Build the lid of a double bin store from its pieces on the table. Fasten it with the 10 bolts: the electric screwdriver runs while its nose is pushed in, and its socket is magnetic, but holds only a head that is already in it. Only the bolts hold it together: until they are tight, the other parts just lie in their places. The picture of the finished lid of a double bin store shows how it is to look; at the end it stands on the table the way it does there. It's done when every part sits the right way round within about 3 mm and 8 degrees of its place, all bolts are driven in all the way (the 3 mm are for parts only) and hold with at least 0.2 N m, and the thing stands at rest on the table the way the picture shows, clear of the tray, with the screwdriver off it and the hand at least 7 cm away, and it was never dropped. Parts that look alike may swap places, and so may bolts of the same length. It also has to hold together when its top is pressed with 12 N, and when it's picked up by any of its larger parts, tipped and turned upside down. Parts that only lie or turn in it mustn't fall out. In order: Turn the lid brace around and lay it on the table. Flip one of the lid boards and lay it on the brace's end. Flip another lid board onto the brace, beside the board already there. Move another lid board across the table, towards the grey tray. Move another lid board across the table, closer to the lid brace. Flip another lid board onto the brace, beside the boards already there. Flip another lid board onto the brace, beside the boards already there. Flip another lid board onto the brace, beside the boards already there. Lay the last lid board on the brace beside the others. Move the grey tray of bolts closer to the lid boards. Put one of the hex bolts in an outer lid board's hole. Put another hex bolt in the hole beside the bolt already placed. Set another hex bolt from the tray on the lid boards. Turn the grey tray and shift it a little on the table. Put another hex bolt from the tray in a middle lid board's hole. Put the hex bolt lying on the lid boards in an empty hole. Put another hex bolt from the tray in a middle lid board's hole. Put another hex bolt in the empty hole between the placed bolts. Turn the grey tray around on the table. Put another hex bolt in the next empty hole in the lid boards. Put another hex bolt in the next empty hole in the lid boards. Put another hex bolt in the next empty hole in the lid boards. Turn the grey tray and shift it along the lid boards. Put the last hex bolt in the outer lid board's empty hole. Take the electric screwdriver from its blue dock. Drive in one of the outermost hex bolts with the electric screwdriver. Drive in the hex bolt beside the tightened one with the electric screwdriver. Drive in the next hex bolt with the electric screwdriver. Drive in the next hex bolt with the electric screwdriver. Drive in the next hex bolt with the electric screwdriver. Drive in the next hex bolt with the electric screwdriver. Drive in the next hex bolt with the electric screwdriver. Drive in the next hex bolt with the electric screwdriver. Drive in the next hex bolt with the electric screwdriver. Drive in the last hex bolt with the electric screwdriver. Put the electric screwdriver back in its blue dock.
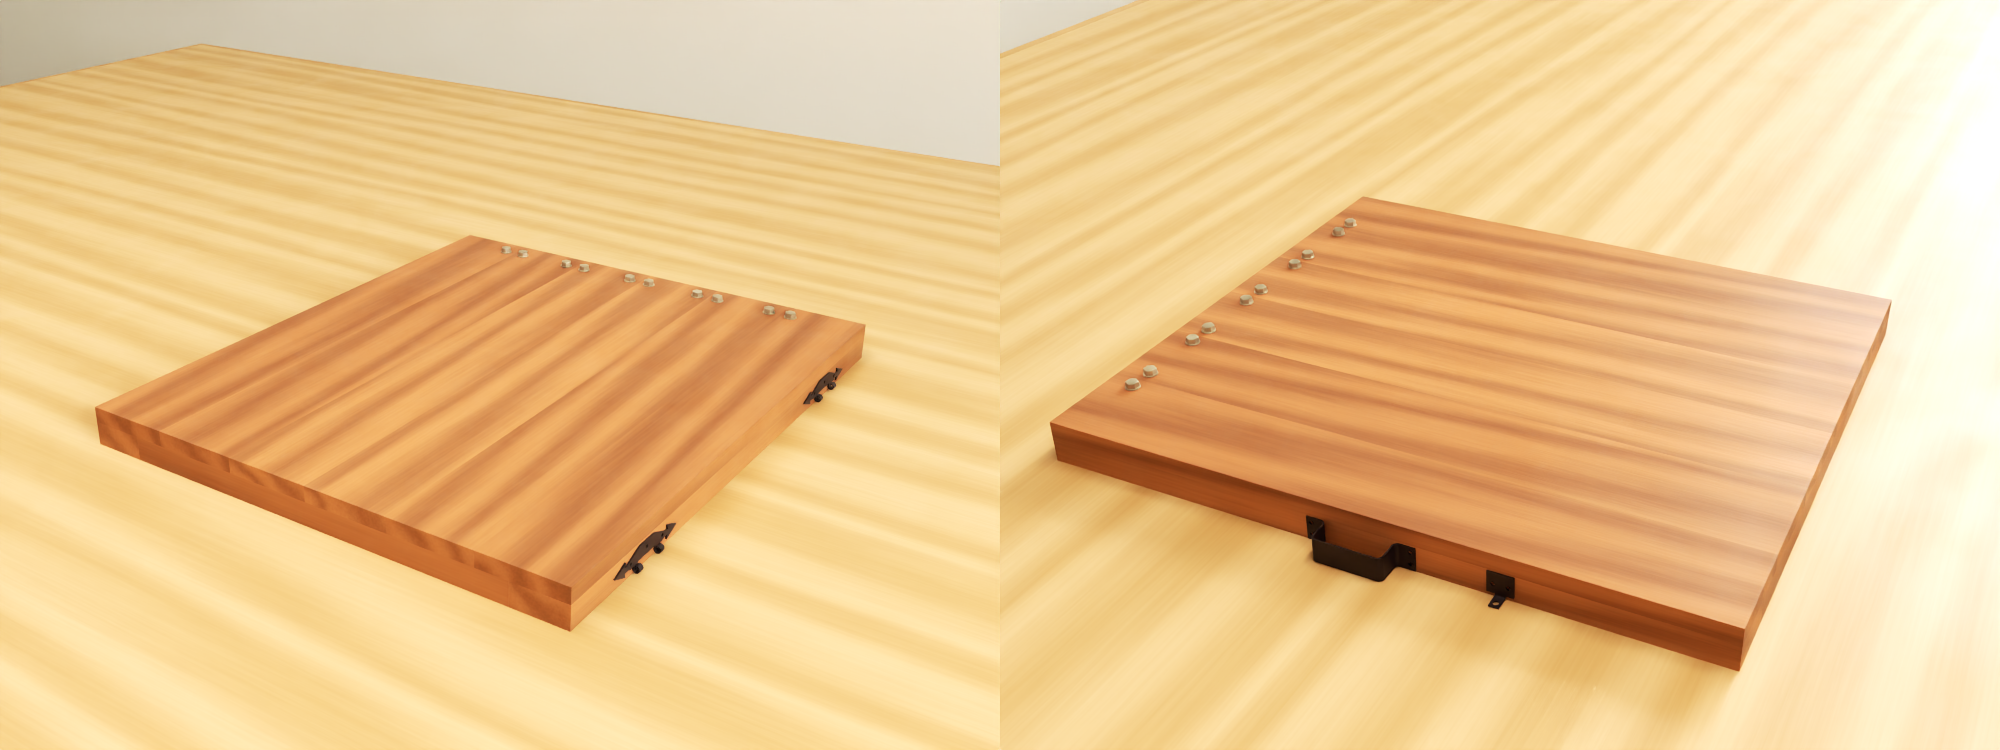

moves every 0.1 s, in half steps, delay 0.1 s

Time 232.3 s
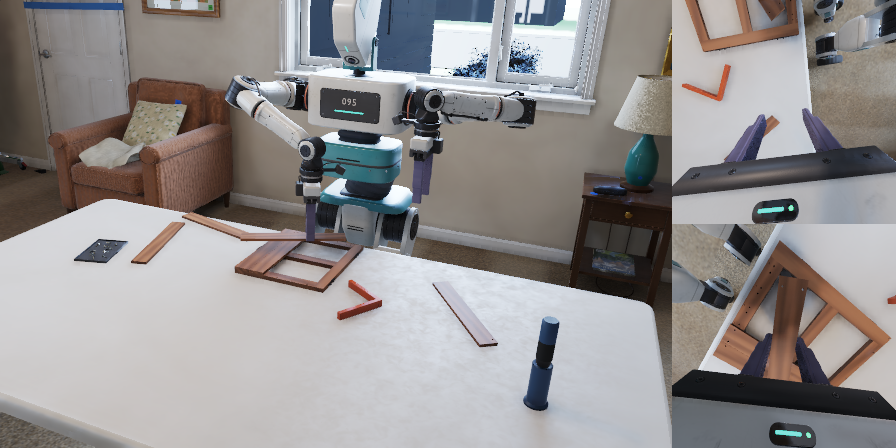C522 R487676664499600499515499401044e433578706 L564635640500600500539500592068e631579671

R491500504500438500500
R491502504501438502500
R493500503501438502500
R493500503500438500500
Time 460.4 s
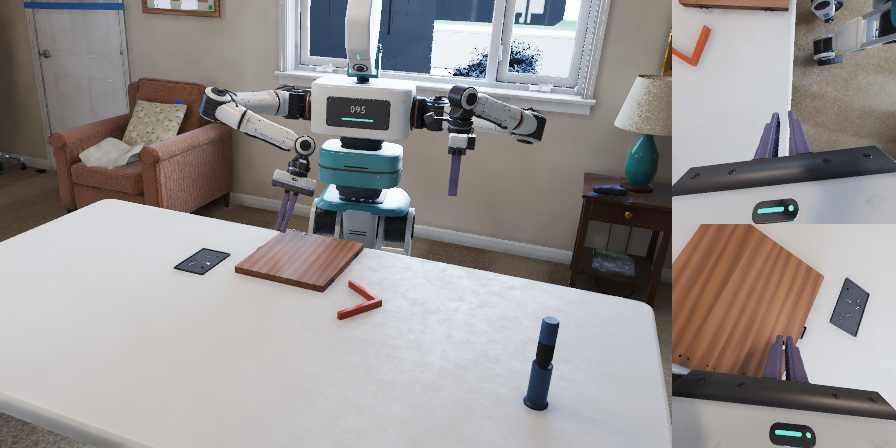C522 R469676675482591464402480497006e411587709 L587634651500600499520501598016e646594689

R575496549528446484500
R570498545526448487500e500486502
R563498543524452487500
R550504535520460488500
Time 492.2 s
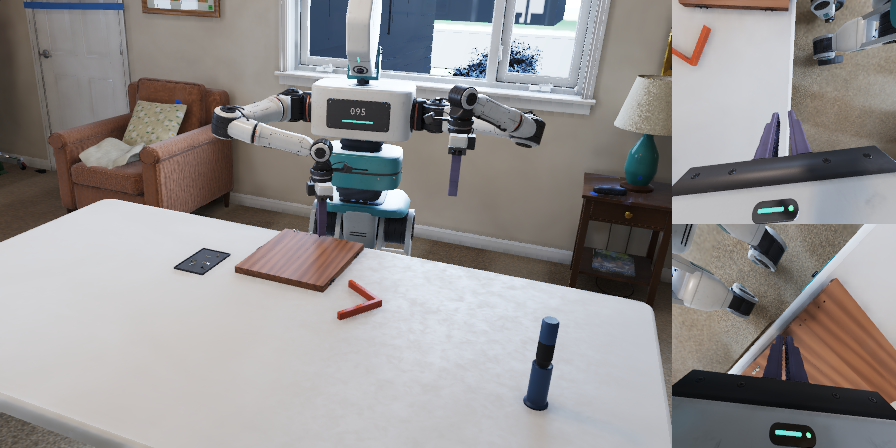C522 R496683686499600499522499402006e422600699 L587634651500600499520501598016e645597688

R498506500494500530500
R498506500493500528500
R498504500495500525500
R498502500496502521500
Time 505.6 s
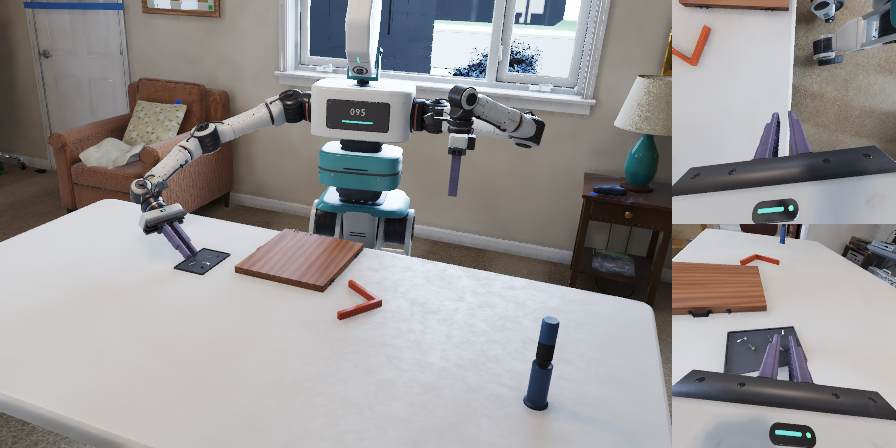C522 R406683638566551445436500423014e398622735 L587634650500600499520501598016e645597688

R538508474
R529510480
R516514489
R505514495
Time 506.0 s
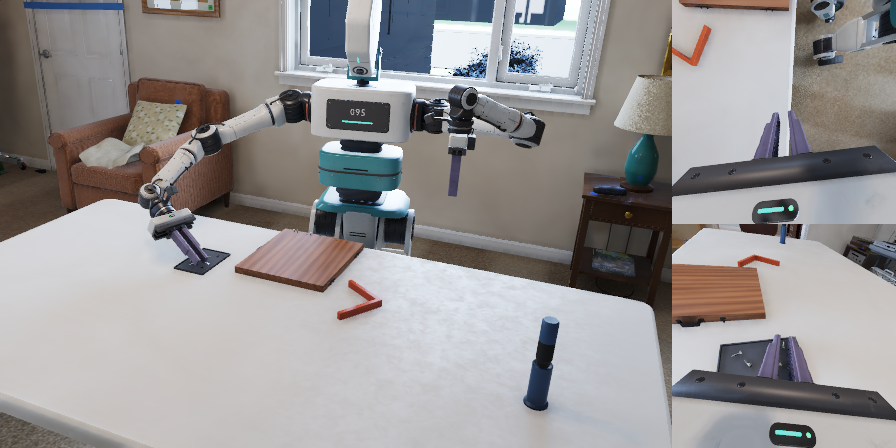C522 R414685633566551445436500423014e399623733 L587634650500600499520501598016e645597688

R502510498
R502506500
hold
hold
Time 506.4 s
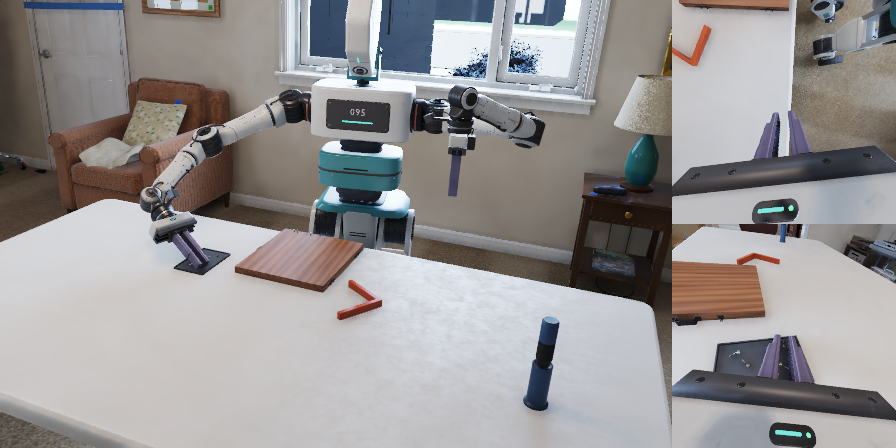C522 R414687632566551445436500423014e400624732 L587634650500600499520501598016e645597688

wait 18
R500500500500502500486
hold
hold
hold
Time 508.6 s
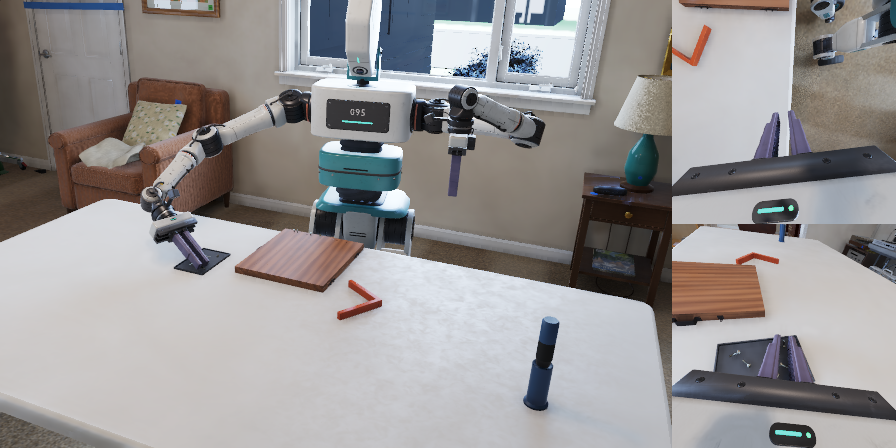C522 R414687632566551444435500424014e400624733 L587634650500600499520501598016e645597688

hold
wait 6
R500494500
R502482502
R509472504500500502500
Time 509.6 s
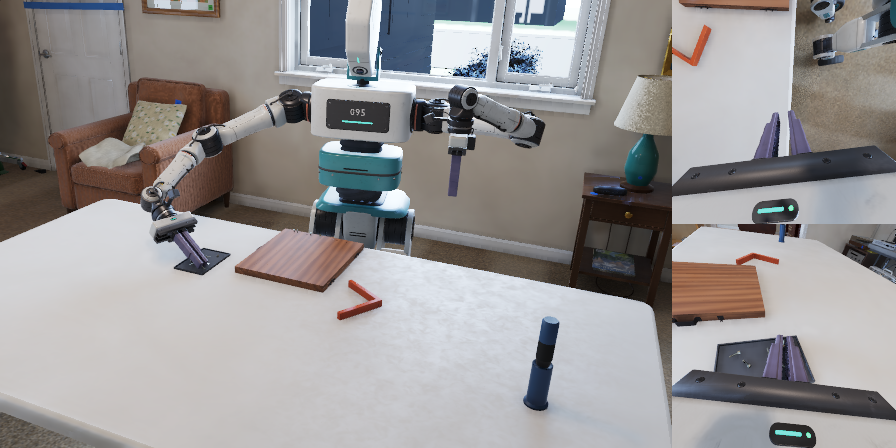C522 R414686632566551444435500424006e399623734 L587634650500600499520501598016e645597688

R520466508503498504500
R538470519508498509500
R561482533513500514500
R575490542513500516500
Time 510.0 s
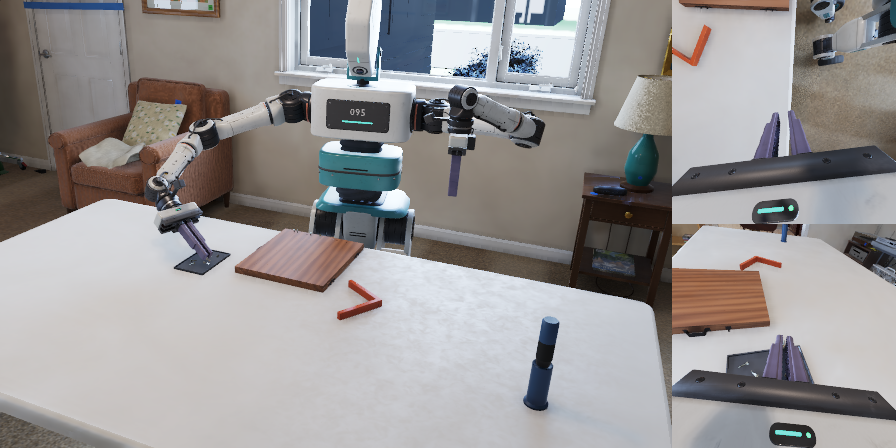C522 R421679636563557447435500424006e394615742 L587634650500600500520501598016e645597688

R580496544514498518500
R581498547516498517500
R582496553518500519500
R583496559518500519500e494464503
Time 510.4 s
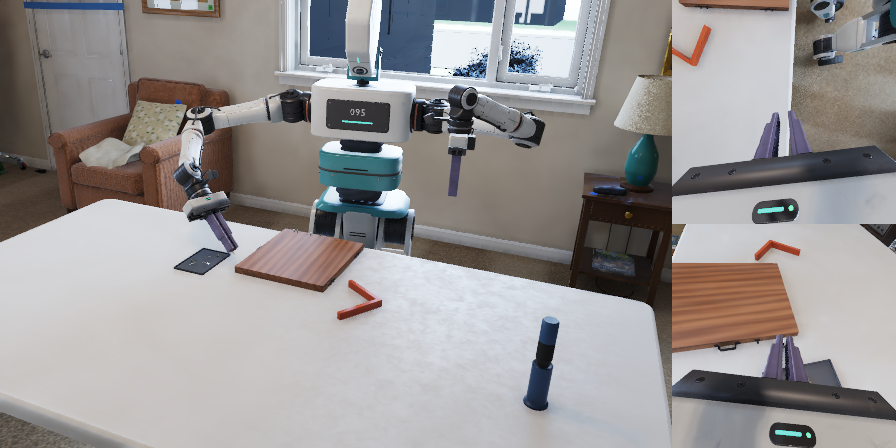C522 R436679644555569452435499424006e392609747 L587634650500600500520501598016e645597688

R587498560518498519500
R587500558518500519500
R584498553518500519500
R583496549518500517500
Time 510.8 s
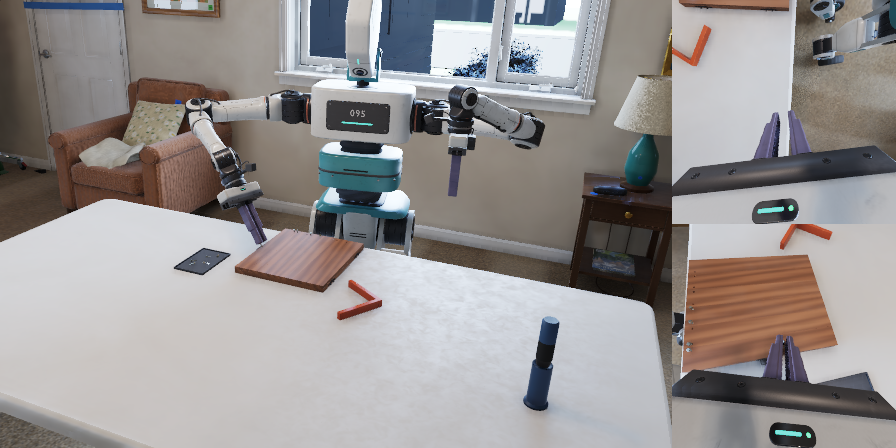C522 R457678659542583463435499424006e392602744 L587634650500600499520501598016e645597688

R581494547518500519500
R579496550518500519500
R581498551518500519500
R582498553518500519500
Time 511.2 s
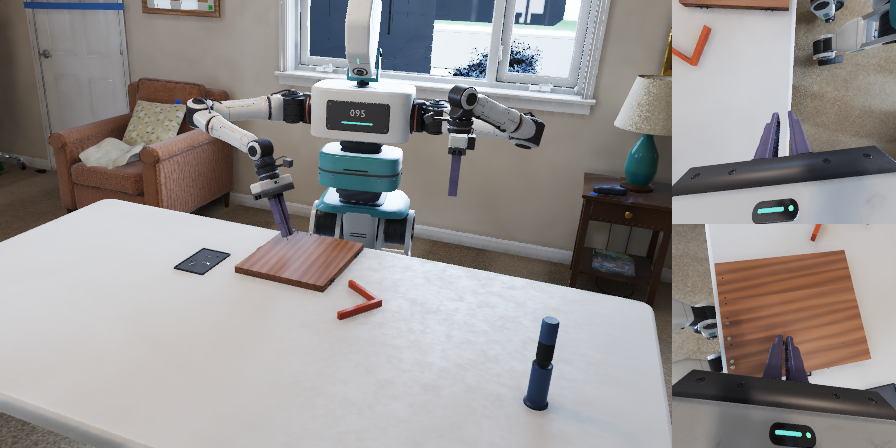C522 R473677668531591473436499423006e395601733 L587634650500600499520501598016e645597688

R578494554516500519500
R573496553516500517500
R566500546515500515500
R549508533510500510500
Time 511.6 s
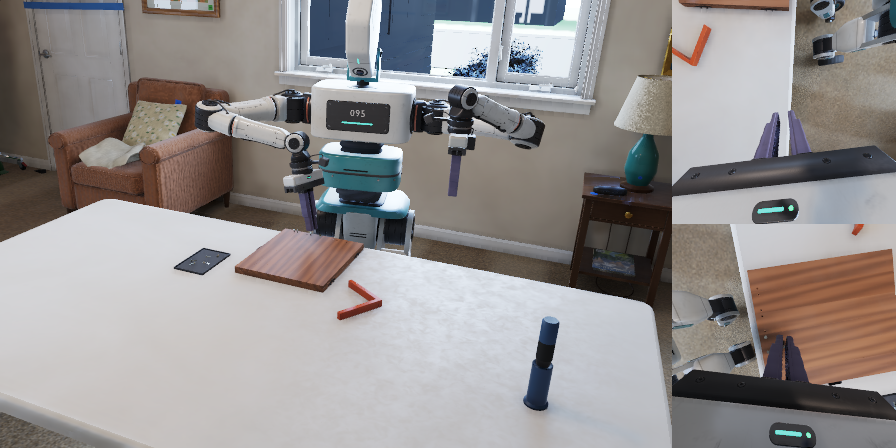C522 R490676680517597485436499423006e408598712 L587634650500600499520501598016e645597688

R528518517505500505500
R513522506
R506518501502500500500
R502510500
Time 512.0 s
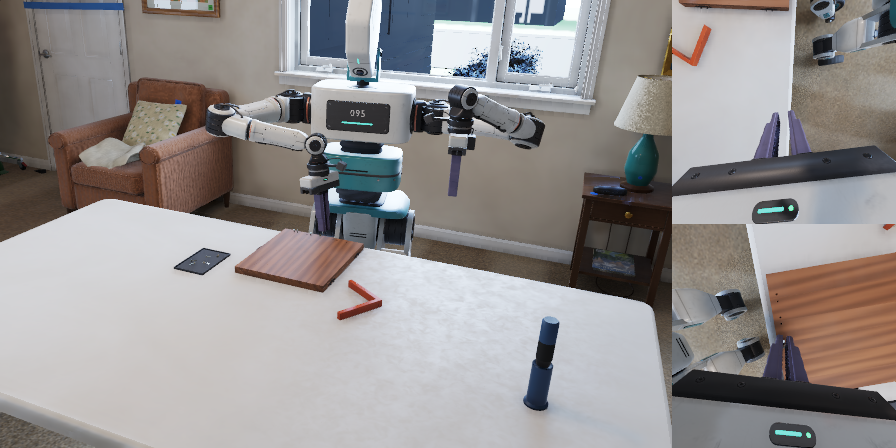C522 R498680684511599490436500423006e417600703 L587634650500600499520501598016e645597688

hold
hold
hold
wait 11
R500504500
